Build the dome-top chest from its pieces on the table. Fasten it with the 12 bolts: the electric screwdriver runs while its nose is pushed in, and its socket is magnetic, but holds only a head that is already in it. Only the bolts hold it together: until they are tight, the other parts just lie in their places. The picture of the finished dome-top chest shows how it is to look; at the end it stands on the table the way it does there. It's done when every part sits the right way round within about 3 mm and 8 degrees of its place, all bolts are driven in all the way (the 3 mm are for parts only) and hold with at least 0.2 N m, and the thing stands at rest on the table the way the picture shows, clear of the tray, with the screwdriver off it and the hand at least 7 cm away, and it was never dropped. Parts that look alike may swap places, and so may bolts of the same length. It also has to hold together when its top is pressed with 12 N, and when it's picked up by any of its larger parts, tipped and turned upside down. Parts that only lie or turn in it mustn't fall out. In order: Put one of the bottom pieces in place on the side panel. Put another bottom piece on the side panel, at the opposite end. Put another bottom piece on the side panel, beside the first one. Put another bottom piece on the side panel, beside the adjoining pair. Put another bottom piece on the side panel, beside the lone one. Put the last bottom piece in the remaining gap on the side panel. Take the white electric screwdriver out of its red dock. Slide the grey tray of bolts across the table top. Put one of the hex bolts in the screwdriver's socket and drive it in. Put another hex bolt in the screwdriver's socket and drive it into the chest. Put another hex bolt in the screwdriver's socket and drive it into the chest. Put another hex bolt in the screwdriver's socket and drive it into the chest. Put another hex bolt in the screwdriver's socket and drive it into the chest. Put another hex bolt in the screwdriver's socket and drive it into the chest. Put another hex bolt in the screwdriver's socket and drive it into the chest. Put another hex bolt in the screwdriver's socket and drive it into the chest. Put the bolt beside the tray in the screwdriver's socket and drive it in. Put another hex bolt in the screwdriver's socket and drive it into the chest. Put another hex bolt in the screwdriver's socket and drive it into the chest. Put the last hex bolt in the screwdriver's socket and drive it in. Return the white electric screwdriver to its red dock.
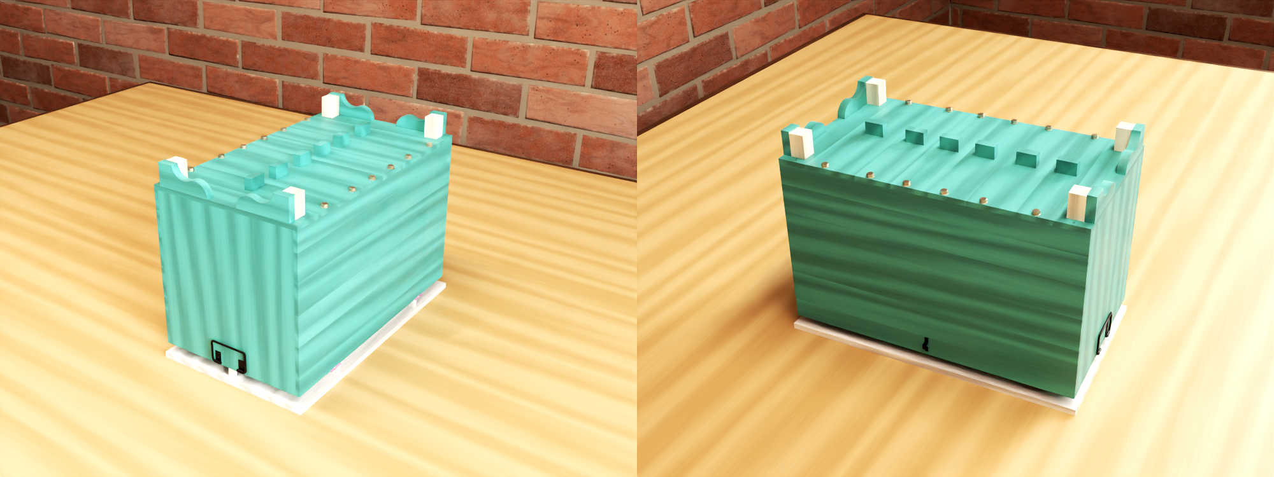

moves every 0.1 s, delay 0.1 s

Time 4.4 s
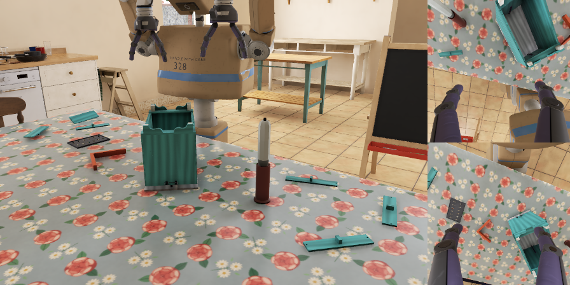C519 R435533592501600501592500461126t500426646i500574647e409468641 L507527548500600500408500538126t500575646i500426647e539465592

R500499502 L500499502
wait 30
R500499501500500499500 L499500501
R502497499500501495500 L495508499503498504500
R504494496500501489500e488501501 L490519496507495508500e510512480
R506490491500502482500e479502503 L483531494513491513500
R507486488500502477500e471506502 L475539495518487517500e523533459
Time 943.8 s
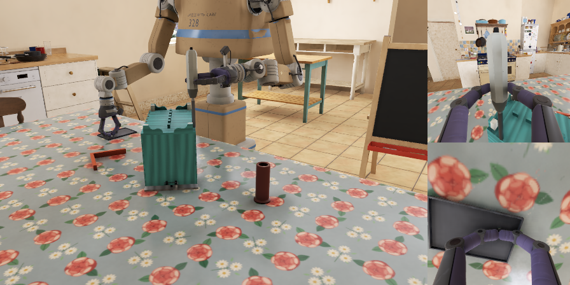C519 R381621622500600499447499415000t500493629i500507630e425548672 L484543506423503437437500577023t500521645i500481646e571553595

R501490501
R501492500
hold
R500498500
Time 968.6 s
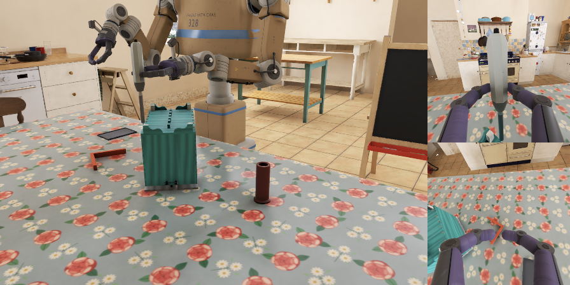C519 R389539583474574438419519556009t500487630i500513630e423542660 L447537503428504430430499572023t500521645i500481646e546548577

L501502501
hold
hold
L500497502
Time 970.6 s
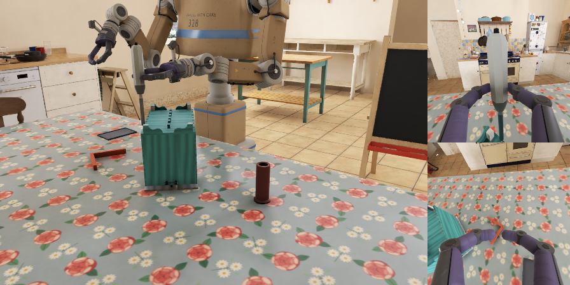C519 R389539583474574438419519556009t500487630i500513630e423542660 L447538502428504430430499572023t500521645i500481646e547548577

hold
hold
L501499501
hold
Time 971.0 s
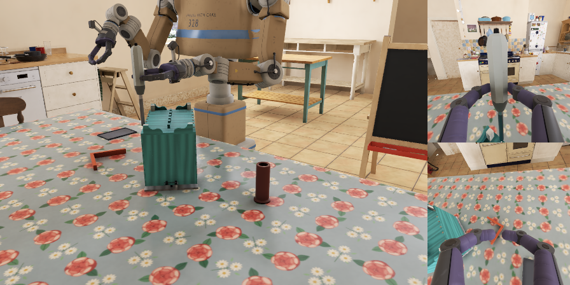C519 R389539583474574438419519556009t500487630i500513630e423542660 L447539502428504430430499572023t500521645i500481646e547548577

L501499501
L501499501
hold
hold
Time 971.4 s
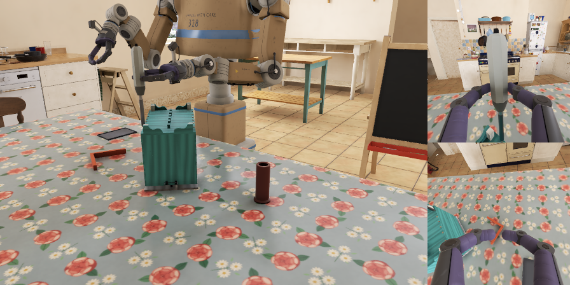C519 R389539583474574438419519556009t500487630i500513630e423542660 L447539502428504430430499572023t500521645i500481646e547548577

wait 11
L500500501
L500503501
L500505502
L501505502
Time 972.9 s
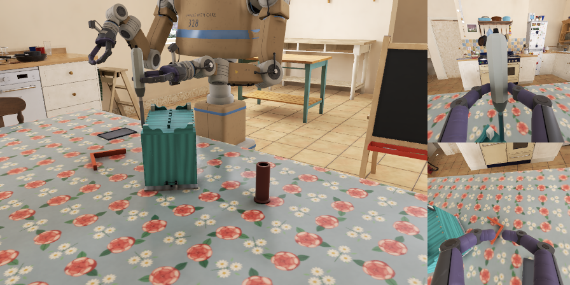C519 R389539583474574438419519556009t500487630i500513630e423542660 L447540502428504430430499572023t500521645i500481646e547548577

R501499501 L501506502500500499500
hold
L500504501t500474488
L500504501i500538478
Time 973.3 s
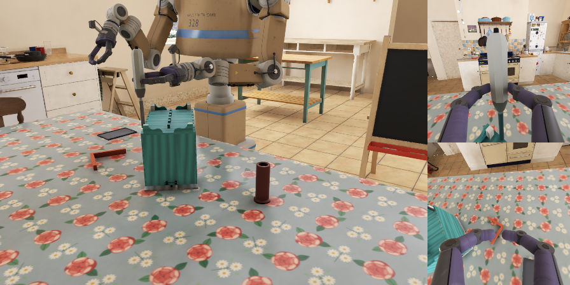C519 R389539583474574438419519556009t500487630i500513630e423542660 L447541502428503430430499572023t500521645i500481646e547548577

L501505501
hold
hold
L501505501
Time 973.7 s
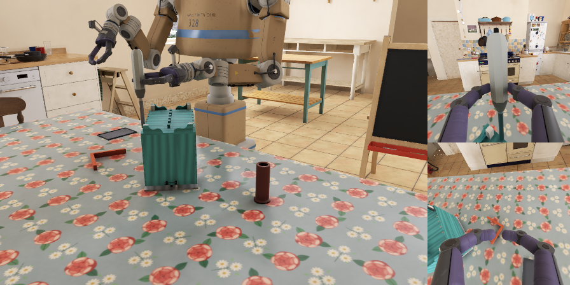C519 R389539583474574438419519556009t500487630i500513630e423542660 L447541502428503430430499572023t500521645i500481646e546549577

hold
hold
hold
hold
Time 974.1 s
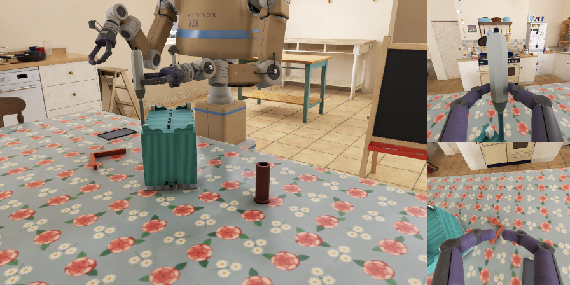C519 R389539583474574438419519556009t500487630i500513630e423542660 L447542502428503430430499572023t500521645i500481646e546549577

hold
L501505501
hold
hold
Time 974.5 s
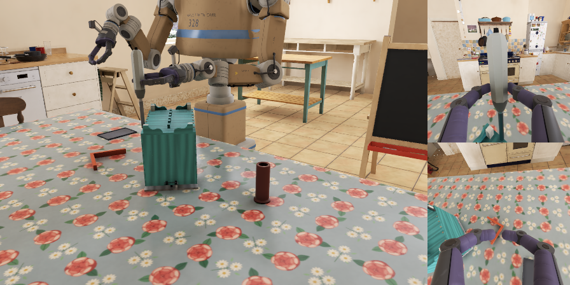C519 R389539583474574438419519556009t500487630i500513630e423542660 L447542502428503430430499572023t500521645i500481646e546549577

hold
hold
hold
hold
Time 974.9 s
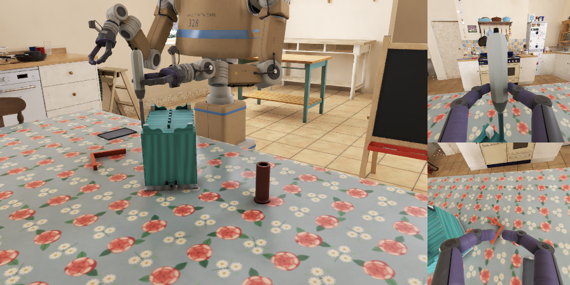C519 R389539583474574438419519556009t500487630i500513630e423542660 L446542502428503430430499572023t500521645i500481646e546549577

L501505501
hold
hold
hold
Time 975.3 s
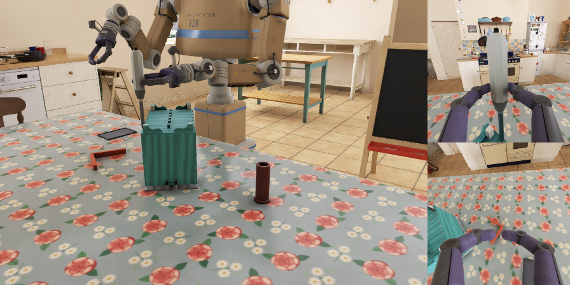C519 R389539583474574438419519556009t500487630i500513630e423542660 L446542502428503430430499572023t500521645i500481646e546549577

hold
hold
L502505502
hold
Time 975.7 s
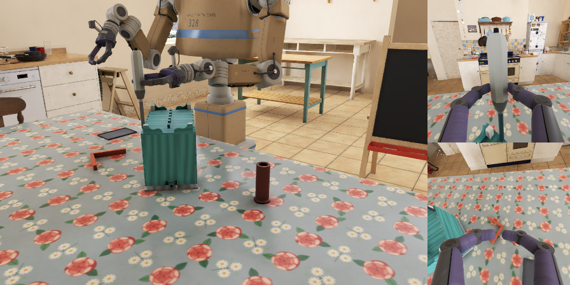C519 R389539583474574438419519556009t500487630i500513630e423542660 L446542502428503430430499572023t500521645i500481646e546549577

L501505501
hold
hold
hold
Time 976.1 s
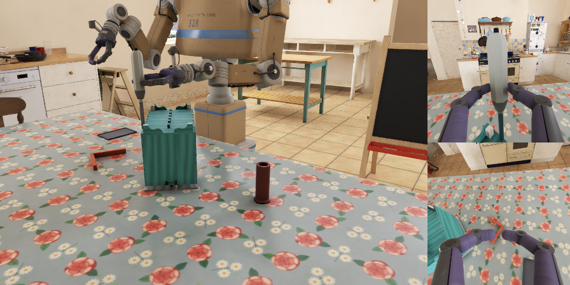C519 R389539583474574438419519556009t500487630i500513630e423542660 L446542502428503430430499572023t500521645i500481646e546549578

hold
L502505501
hold
hold
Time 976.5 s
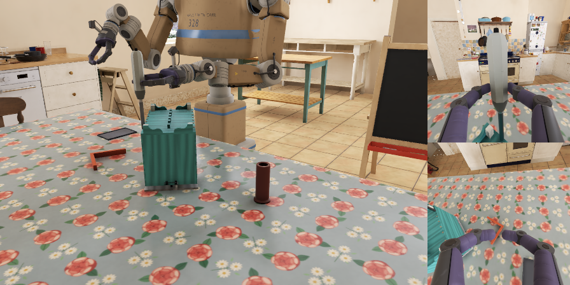C519 R389539583474574438419519556009t500487630i500513630e423542660 L447542502428503430430499572023t500521645i500481646e546549578

L501505501
hold
hold
L501505501
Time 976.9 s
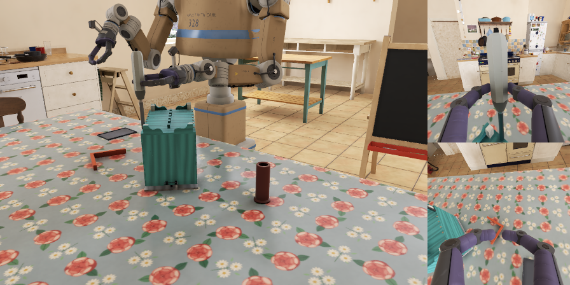C519 R389539583474574438419519556009t500487630i500513630e423542660 L447543502428503430430499572023t500521645i500481646e546549578

hold
hold
hold
hold
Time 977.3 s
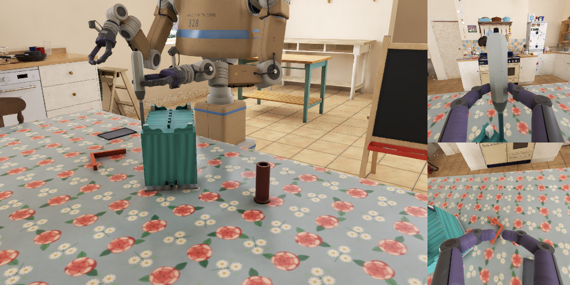C519 R389539583474574438419519556009t500487630i500513630e423542660 L447543502428503430430499572023t500523646i500483644e546549578

Lt500471486i500534483e451510562
Lt500469486i500530487
Lt500470486i500534483
L504505503t500472487i500536481
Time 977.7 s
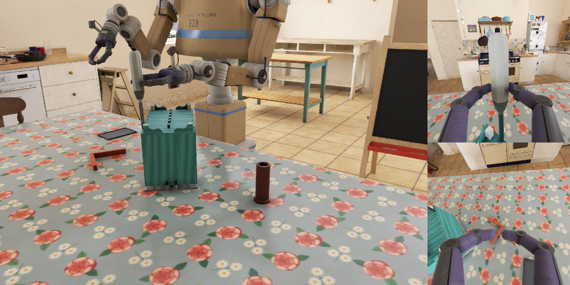C519 R388539583474574438419519556009t500487630i500513630e423542660 L446543502429503430430499571023t500522646i500482645e534551593

hold
Li500533484
Li500536481
L501505501i500538479
